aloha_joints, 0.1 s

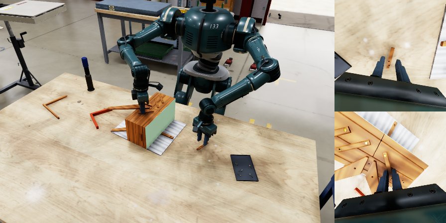R joints 79 24 -82 73 -101 90 -82, 555 -129 173, 1 0 -100, 77 64 1, 10. L joints 84 30 -114 82 -91 62 28, 501 170 48, 1 0 -100, -43 -90 0, 30. Torso joints 417. Base. Camera 1320 350 860, -72 -33 -61, -42 91 1
[1.471, 0.528, -1.998, 1.428, -1.593, 1.081, 0.482, 0.27, 1.385, 0.422, -1.429, 1.266, -1.758, 1.576, -1.428, 0.10, 0.417, 0.000, 0.000, 0.000]

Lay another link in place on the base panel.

[1.472, 0.529, -1.998, 1.428, -1.594, 1.081, 0.483, 0.27, 1.383, 0.421, -1.431, 1.268, -1.758, 1.576, -1.427, 0.00, 0.417, 0.000, 0.000, 0.000]
